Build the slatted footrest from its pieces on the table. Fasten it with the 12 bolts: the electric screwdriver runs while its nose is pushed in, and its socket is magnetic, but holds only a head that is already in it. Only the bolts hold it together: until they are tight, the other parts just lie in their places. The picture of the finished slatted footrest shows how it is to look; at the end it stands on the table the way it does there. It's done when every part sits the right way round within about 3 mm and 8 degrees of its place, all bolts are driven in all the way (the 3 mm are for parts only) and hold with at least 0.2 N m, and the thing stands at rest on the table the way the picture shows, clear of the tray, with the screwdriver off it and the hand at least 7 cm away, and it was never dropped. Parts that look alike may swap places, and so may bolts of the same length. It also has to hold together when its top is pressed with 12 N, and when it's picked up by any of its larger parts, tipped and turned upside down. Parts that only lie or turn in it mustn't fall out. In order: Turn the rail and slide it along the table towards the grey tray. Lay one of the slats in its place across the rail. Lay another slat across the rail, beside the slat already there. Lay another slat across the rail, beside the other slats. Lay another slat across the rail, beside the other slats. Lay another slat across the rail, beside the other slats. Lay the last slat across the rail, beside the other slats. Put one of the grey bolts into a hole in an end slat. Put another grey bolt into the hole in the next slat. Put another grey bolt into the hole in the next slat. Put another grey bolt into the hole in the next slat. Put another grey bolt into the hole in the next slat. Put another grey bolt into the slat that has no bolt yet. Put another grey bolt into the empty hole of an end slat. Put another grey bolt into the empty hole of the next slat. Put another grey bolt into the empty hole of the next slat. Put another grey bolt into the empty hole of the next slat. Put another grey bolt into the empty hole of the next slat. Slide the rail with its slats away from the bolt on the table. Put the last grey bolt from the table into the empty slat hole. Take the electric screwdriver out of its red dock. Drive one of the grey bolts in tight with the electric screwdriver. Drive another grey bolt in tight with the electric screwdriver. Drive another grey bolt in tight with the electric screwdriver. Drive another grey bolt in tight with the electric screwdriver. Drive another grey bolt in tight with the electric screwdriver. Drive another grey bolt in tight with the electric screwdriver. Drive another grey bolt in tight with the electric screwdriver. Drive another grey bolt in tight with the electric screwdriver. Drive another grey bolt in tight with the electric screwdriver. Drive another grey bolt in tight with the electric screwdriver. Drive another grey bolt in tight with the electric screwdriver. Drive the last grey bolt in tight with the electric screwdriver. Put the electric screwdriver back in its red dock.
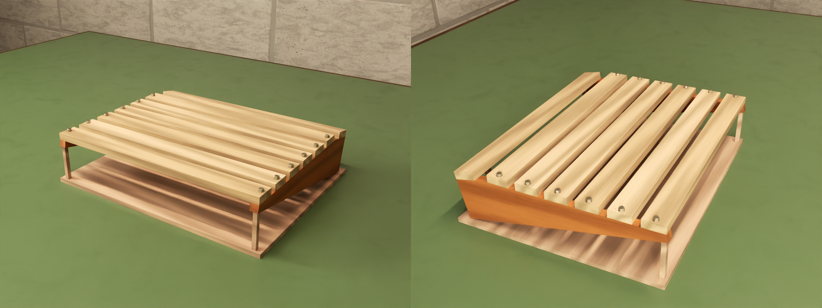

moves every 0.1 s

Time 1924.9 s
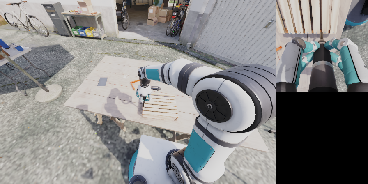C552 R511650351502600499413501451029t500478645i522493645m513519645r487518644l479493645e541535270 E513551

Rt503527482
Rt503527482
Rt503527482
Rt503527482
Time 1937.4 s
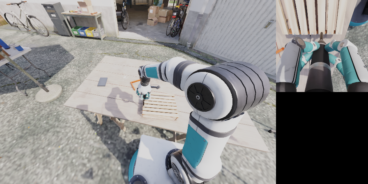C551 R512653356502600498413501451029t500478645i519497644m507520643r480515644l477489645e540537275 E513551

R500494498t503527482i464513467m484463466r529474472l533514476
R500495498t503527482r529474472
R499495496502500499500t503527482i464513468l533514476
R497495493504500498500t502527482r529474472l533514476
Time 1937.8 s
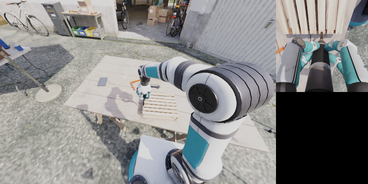C552 R511652355503600499413502451029t500478645i519496644m509519644r481515644l477490645e540536273 E513551

R501496494504500501500t502527482i464512468m483464467l533514476
R508497499500500506500t502527482m484464468l533515476
R509498505496500506500t502527482m484465469r529474471
R502498509492500501500t502527482i465513471
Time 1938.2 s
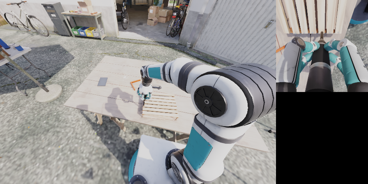C551 R513651355498600499413498451029t500478645i519494644m510518644r483517644l477492645e541536273 E513551

R494498506495500496500t502527482i466513472m484466470l534513475
R492498498501500494500t502527482i466513472
R496496492504500496500t502527482
R502495494503500501500t502527482i465515471m481466469
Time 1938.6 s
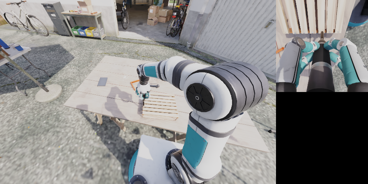C552 R511651356504600497413502451029t500478645i520492645m513518644r486518644l478494645e540537274 E513551

R505496500501500503500t502527482i465515470l534510475
R504498505t502527482
R502498507t502527482i465516471m480467470l534508475
R501498509t502527482i465517470m479467469r523470471
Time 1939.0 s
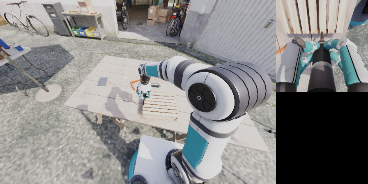C552 R512651357502600498413500451029t500478645i520491645m515516644r489520644l478496645e540537275 E513551

R502498507t502527482m477469470l535505475
Rt502528482i466518471r521469471l535504475
Rt502528482
Rt502528482i465518470m476469469
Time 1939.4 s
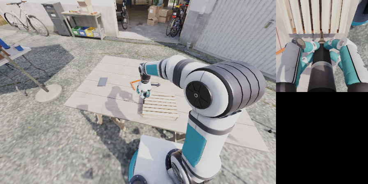C552 R512651359502600498413500451029t500478645i521492645m515516644r489519644l478496645e540537277 E513551

Rt502528482i464518469r521469471
Rt502528481i464518468l536504474
Rt502528481
Rt502528481m478467467l535507474
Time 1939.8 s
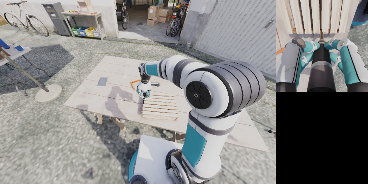C552 R512651360502600498413501451029t500477645i521493645m512518644r486517644l478492645e540537277 E513551

Rt502528481i463516467m479466467l535509474
Rt502528481
Rt502528481
Rt502528481i463516468m479466468
Rt502528481
Rt502528482r525471471
Rt502528482
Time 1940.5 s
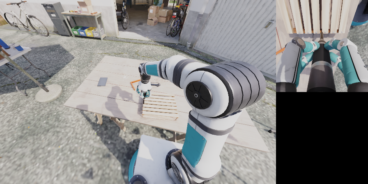C552 R512651360502600498413501451029t500477645i521493645m512518644r486517644l478493645e540537277 E513551

Rt502528481
Rt502528481
Rt502528481l535509473
Rt502528481
Rt502528481i463515468l535510473
Rt502528481
Rt502528481m479466468
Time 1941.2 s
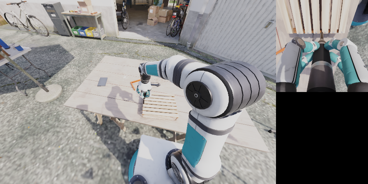C552 R512651360502600498413501451029t500477645i521493645m512518644r486518644l478493645e540537277 E513551

Rt502528481
Rt502528481
Rt502528481
Rt502528481
Rt502528481
Rt502528482m479467469l536509473
Rt502528481r525471470
Rt502528481
Rt502528481i463515469
Rt502528481
Rt501528481l536510472
Rt501528481
Rt501528481
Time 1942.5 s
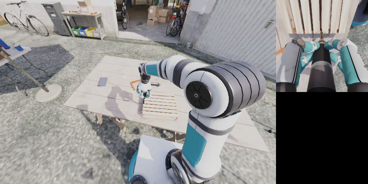C552 R512651360502600498413501451029t500477645i521493645m513518644r486518644l478493645e540537277 E513551

Rt501528481
R500496499t501528481l536509472
R500494500t501528481
R501492504t501528481i464515469
R503492507t501528481m480467470
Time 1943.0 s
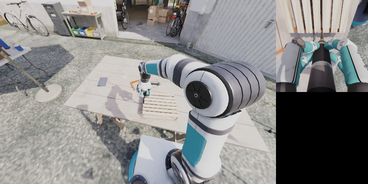C552 R512649361502600498413501451029t500477645i521493645m513518644r486518644l478493645e540537277 E513551

R503495509501500500500t501528481
R502498508t501528481
R502499506t501528481m479467470
R502500502t501528481
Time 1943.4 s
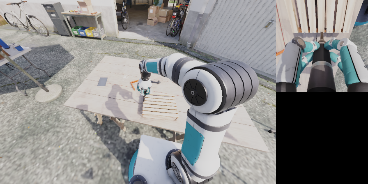C552 R513649364502600499413501451029t500477645i521493645m513518644r487518644l478493645e540538279 E513551

R501500500t501528481
Rt501528481r524470470
Rt501528481l537509471
Rt501528481
Rt501528481
Rt501528481
Rt501528481
Rt501528481i464515470m479468470
Rt501528481
Rt501528481
Rt501528481
Rt501528481
Rt501528481
Rt501528481m480468471
Rt501528481l537509470
Rt501528481
R501499498t501528481
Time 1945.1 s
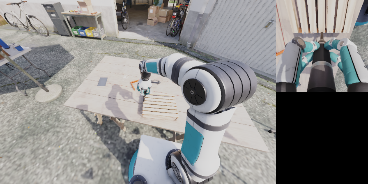C552 R513649364502600499413501451029t500477645i521493645m513518644r487518644l478493645e539538279 E513551

R501499499t501528481
R501499500t501528481
R501499501t501528481
R500498500t501528481
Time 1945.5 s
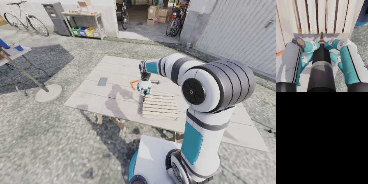C552 R513650365502600499413501451029t500477645i521493645m513518644r487518644l478493645e539539280 E513551

R499498498t501528481
R499498497t501528481
R500498496t501528481
R501498496t501528481
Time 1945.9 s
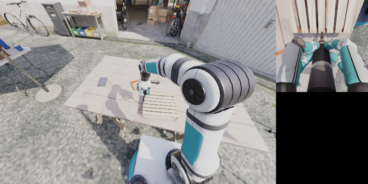C552 R512650364502600499413501451029t500477645i521493645m513518644r487518644l478493645e539539279 E513551

R503498497t501528481i465515471
R504498499t501528481l538509470
R505498500t501528481m480468472
R503498501t501528481
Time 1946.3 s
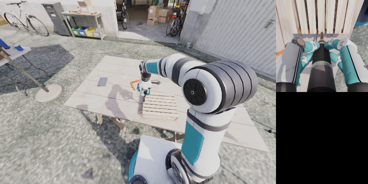C552 R513650364502600499413501451029t500477645i521493645m513518644r487518644l478493645e540538279 E513551

R502498501t501528481
R500498501t501528481
R498498501t501528481
R497498500t501528481
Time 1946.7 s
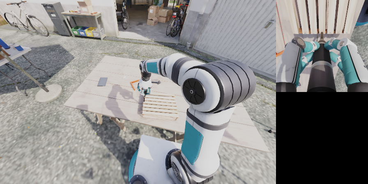C552 R513650365502600499413501451029t500477645i521493645m513518644r487518644l478493645e539539280 E513551

R497499498t501528481l538509469
R498499496t501528481
R500498495t501528480m479469472
R502498495t501528480
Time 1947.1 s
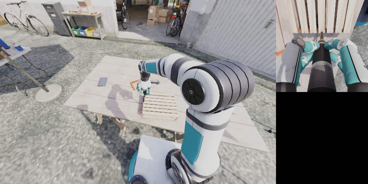C552 R512650364502600499413501451029t500477645i521493645m513518644r487518644l478493645e539539279 E513551

R503498496t501528480r524470469
R504498498t501528481
R504498499t501528481
R502498501t501528481
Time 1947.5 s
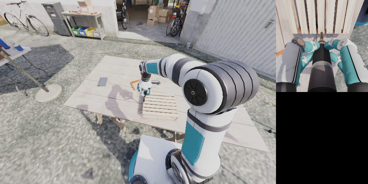C552 R513650364502600499413501451029t500478645i521493645m513518644r486518644l478493645e540538279 E513551

R500498501t501528481m480468472l538510469
R499499500t501528481
Rt501528481
Rt501528481
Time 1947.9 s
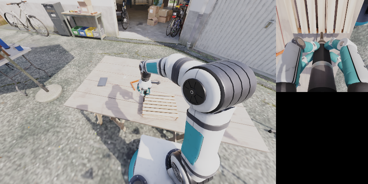C552 R513650364502600499413501451029t500478645i521493645m513518644r487518644l478493645e539539279 E513551

Rt501528481
Rt501528481
Rt501528481
Rt501528481r524469469
Rt501528481
R501497498t501528481l538510468
R500496498t501528481
R500497500t501528481
Rt501528481
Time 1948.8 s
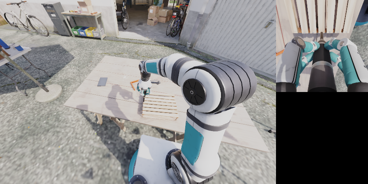C552 R513650364502600499413501451029t500478645i521493645m513518644r487518644l478493645e539538279 E513551

R501498500t501528481i465515472
R501497500t501528481m480469473
R502497499t501528481
R503497498
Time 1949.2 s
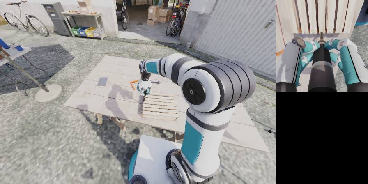C552 R513650365502600499413501451029t500478645i521493645m513518644r487518644l479493645e539539279 E513551

R502498497
hold
R500499497
R499498498
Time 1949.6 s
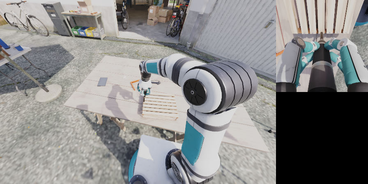C552 R513650364502600499413501451029t500478645i521493645m513518644r487518644l479493645e540538279 E513551

hold
R499498500
hold
R500498501
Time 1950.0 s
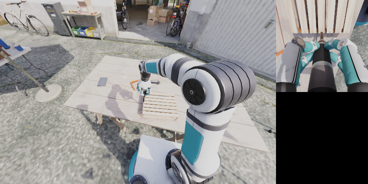C552 R512650364502600499413501451029t500478645i521493645m513518644r487518644l479493645e539539279 E513551

R502498501
R503498501
R503498499
R503498497l539510468
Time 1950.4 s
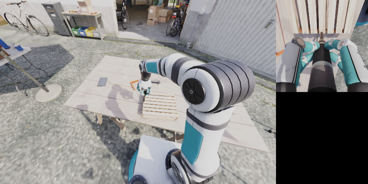C552 R513650365502600499413501451029t500478645i521493645m513518644r487518644l479493645e539539280 E513551

R502498496
R501498496
R499499498
R499499499i465514472
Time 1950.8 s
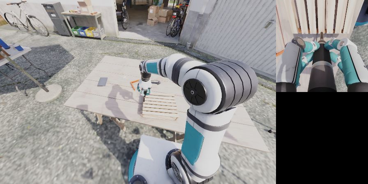C552 R513650364502600499413501451029t500478645i521493645m513518644r487518644l479493645e540538279 E513551

R500499500
R500500500
hold
hold
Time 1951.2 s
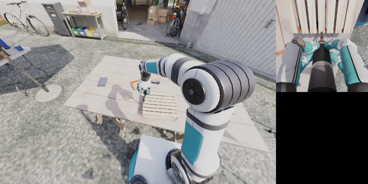C552 R513650365502600499413501451029t500478645i521493645m513518644r487518644l479493645e539539280 E513551

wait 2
Rl539510467
R502499498
R503498498
R504497498
R502497500
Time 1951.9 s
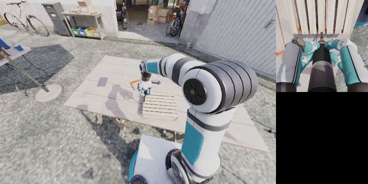C552 R514650364502600499413501451029t500478645i521493645m513518645r487518644l479493645e540538279 E513551

R500498501i466514472
R499498501
R498498500
R497498499
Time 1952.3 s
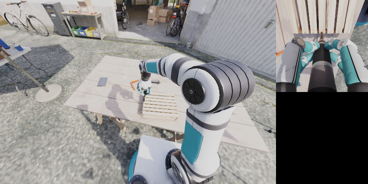C552 R513650365502600499413501451029t500478645i521493645m513518645r487518644l479493645e539539280 E513551

R498498498m480470474
R499498496
R500498495
R502498495
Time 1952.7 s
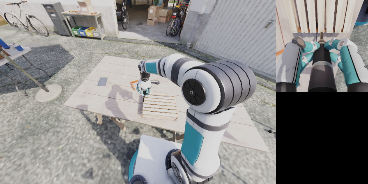C552 R512650364502600499413501451029t500478645i521493645m513518645r487518644l479493645e539539279 E513551

R504499497
R505499499
R504498501
R502498502
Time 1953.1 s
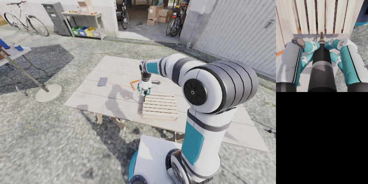C552 R513650364502600499413501451029t500478645i521493645m513518645r487518644l479493645e540538279 E513551

R501499503
R499499502
R497499501
R496499499
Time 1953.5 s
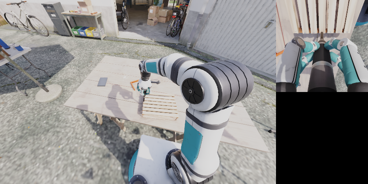C552 R512650365502600498413501451029t500478645i521493645m513518645r487518644l479493645e539539280 E513551

R498499497
R500498495l539511467
R501498495
R502497498501499501500
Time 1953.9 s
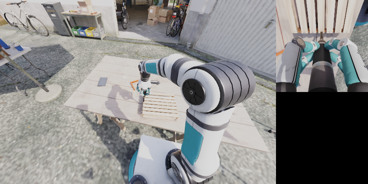C552 R512650364502600499413501451029t500478645i521493645m513518645r487518644l479493645e539539279 E513551

R504497501
R503498501500500501500
hold
Rl539510467
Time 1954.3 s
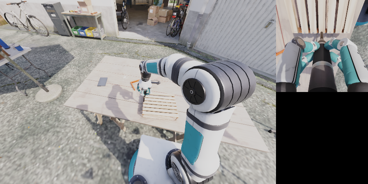C552 R513650365501600499413500451029t500478645i521493645m513518645r487518644l479493645e540539280 E513551

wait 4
R501498499
R501499499
R501500498
R501501498
R501502498
R501503499
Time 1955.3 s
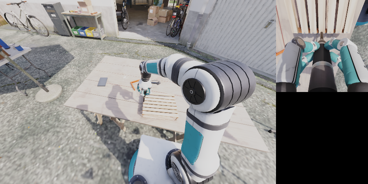C552 R513651365501600499413500451029t500478645i521493645m513518645r487518644l479493645e539539280 E513551

R500503499r523468468
hold
hold
R501502499
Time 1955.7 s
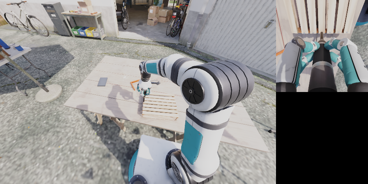C552 R513651365501600499413500451029t500478645i521493645m513518645r487518644l479493645e539539280 E513551

R501503498
hold
hold
hold
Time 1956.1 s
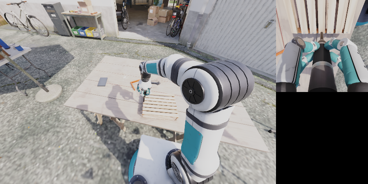C551 R513651365501600499413501451029t500478645i521493645m513518645r487518644l479493645e539539280 E513551

Ri465514472
hold
hold
hold
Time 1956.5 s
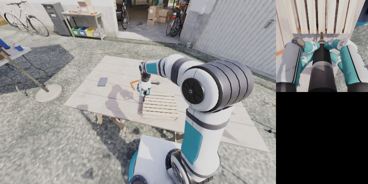C552 R513651365501600499413501451029t500478645i521493645m513518645r487518644l479493645e539539280 E513551

R501503499m479470473
Rr523468469
Rl538511467
hold
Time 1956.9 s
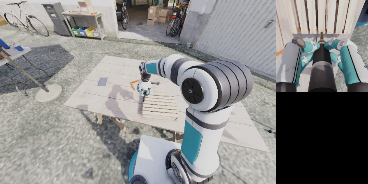C551 R513652365501600499413501451029t500478645i521493645m513518645r486518644l479493645e539539281 E513551

hold
hold
R501503498
hold
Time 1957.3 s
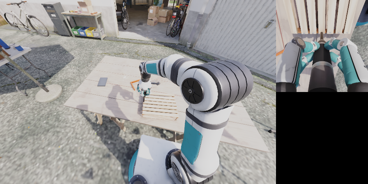C551 R513652365501600499413501451029t500478645i521493645m513518645r486518644l479493645e539539281 E513551

hold
hold
hold
hold
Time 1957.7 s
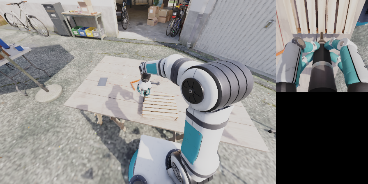C551 R513652365501600499413501451029t500478645i521493645m513518645r486518644l479493645e539539281 E513551

R501503499
Rt499527482
hold
hold
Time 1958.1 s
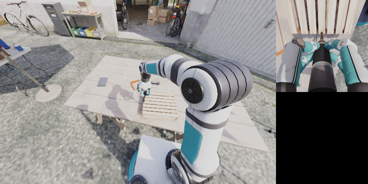C551 R513652365501600499413501451029t500478645i521493645m513518645r486518644l479493645e539539281 E513551

hold
R501503498
hold
hold
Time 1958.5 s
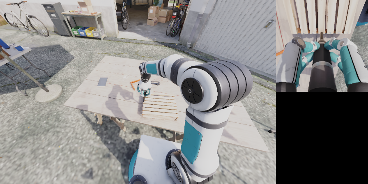C551 R513652365501600499413501451029t500478645i521493645m513518645r486518644l479493645e539539281 E513551

Rl538511468
Rt499527482
R501503499t499527482
Rt499527482
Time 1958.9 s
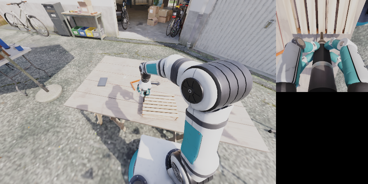C551 R513653365501600499413501451029t500478645i521493645m513518645r486518644l479493645e539539281 E513551

Rt499527482
Rt499527482
Rt499527482
Rt499527482
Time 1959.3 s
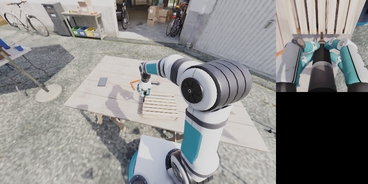C551 R513653365501600499413500451029t500478645i521493645m513518645r486518644l479493645e539539281 E513551

Rt499527482
Rt499527482
Rt499527482
Rt499527482
